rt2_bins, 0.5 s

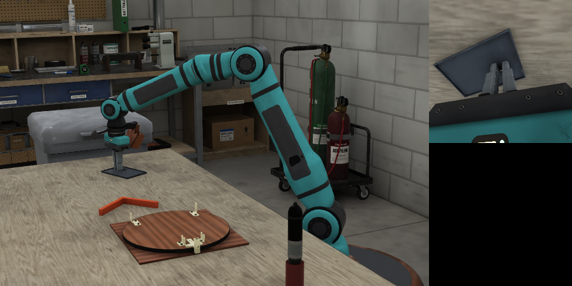R 624 -531 18, 0 0 -100, 25 -97 0, 9. Camera 1220 1724 644, -39 -89 -23, -91 41 -2

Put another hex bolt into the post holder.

0 129 128 140 115 180 124 233
